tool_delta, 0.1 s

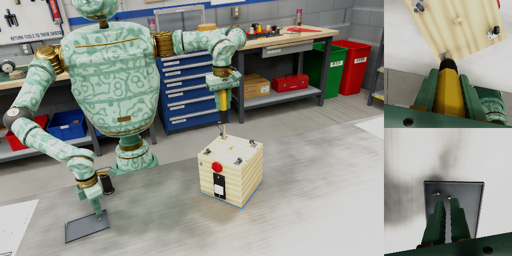R -402 680 742, 0 100 0, 61 0 -80, 9. L 79 410 947, -1 100 1, -97 -1 -26, 28. Base. Camera 730, -4 46 89, 100 9 0

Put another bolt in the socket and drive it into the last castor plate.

R500501500500500500501 L500500504500500500472 B500500500
